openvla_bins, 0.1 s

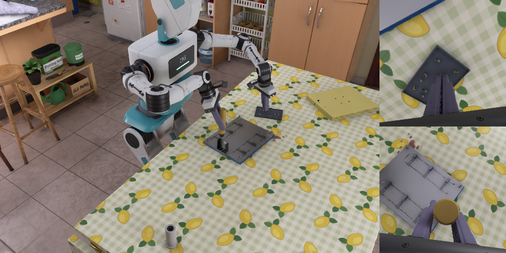R 155 -6 1648, 41 78 47, -25 59 -77, 31. L 420 -102 1969, 18 72 67, -49 -52 70, 2. Base. Camera 1153, -2 -79 -61

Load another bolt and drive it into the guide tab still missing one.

128 128 128 128 128 128 1 128 128 128 128 128 128 1 128 128 128
